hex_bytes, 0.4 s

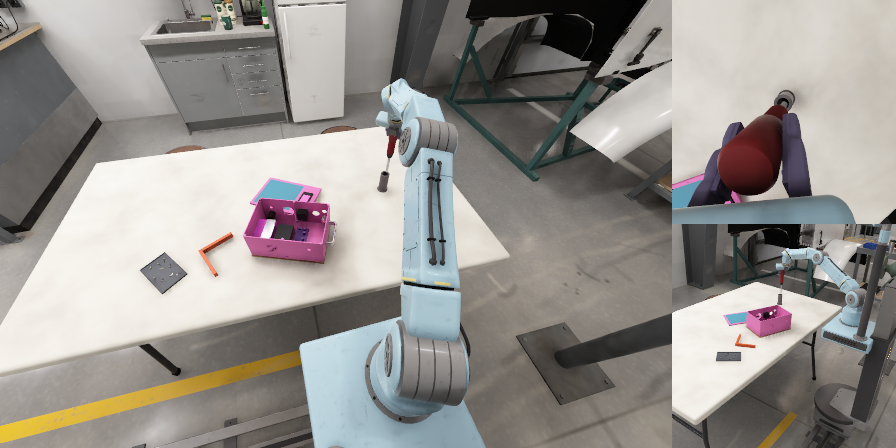R 235 521 849, 25 89 37, 84 -1 -54, 34. Base. Camera 1561, 0 78 63, 100 0 0

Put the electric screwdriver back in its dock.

7167EC9BE800800800FEF800800800
